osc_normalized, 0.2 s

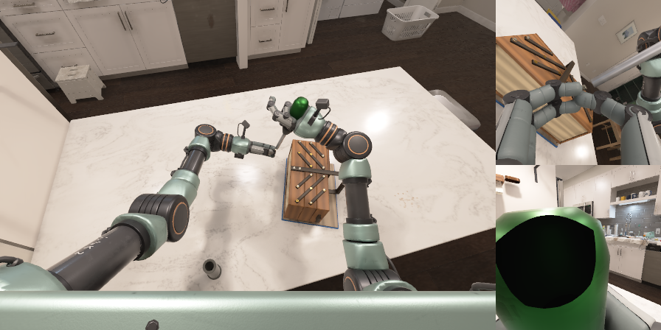R 575 -58 413, 52 83 20, 85 -53 4, 0, tips 0 6 136, 12 -30 59, -12 -31 60. L 557 -92 216, -12 -98 -16, -68 -3 73, 0, tips 0 4 129, 12 -4 130, -12 -4 130. Base. Head 0 56. Camera 126 -1 785, 56 0 -83, 0 -100 0

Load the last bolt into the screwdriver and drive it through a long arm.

[0.000, 0.000, 0.000, 0.000, 0.000, 0.000, 1.00, 0.000, 0.000, 0.000, 0.000, 0.000, 0.000, 0.000, 0.000, 0.000, -0.006, 0.002, 0.020, 0.000, 0.002, 0.014, 1.00, 0.000, 0.005, 0.007, 0.000, 0.000, 0.000, 0.000, 0.000, 0.000, 0.000, 0.000, 0.000, 0.000, 0.000]
